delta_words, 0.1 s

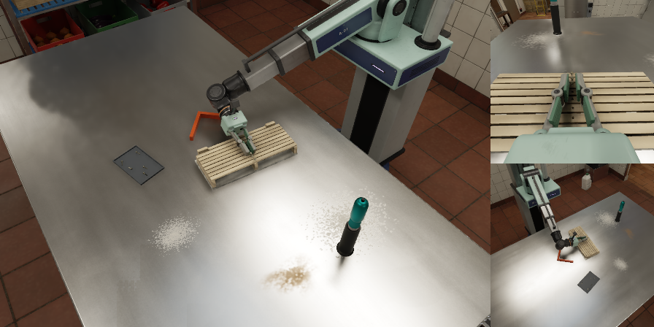R 11 929 880, 45 23 -86, -88 -4 -48, 11. Base. Camera 987, 0 75 66, 100 0 0

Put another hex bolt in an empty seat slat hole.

R right 0 open 10
